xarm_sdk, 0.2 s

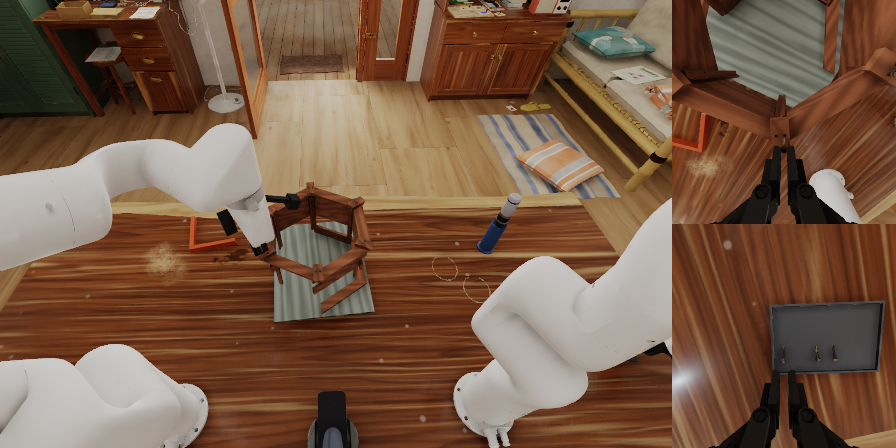R 149 -717 68, 5 20 -98, 97 -25 0, 8. L 344 150 230, 0 0 -100, -87 -50 0, 6. Camera -83 -3 804, 64 -2 -77, -4 -100 0
right.set_servo_cartesian([149.5, -717.5, 67.8, -179.9, -11.6, 75.6])
right.set_gripper_position(76)
left.set_servo_cartesian([343.9, 150.1, 229.5, -180.0, 0.2, -60.0])
left.set_gripper_position(56)

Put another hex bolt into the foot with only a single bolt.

right.set_servo_cartesian([150.7, -716.5, 66.9, -179.8, -11.5, 75.5])
right.set_gripper_position(86)
left.set_servo_cartesian([343.8, 149.9, 229.7, -180.0, 0.2, -60.0])
left.set_gripper_position(0)
